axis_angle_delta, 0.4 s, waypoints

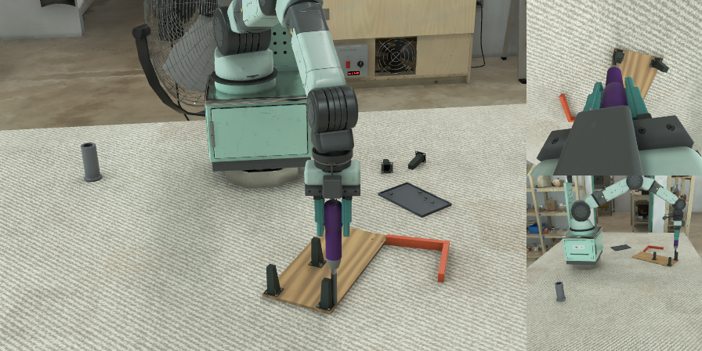R 614 121 168, 2 0 -100, -14 -99 0, 35. Camera 1819 -7 840, -91 0 -42, 3 100 -4

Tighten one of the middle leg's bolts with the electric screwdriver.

position: -4.6 0.9 -0.6; rotation: -0.19 -0.98 -0.01 16.5; gripper: 2.5
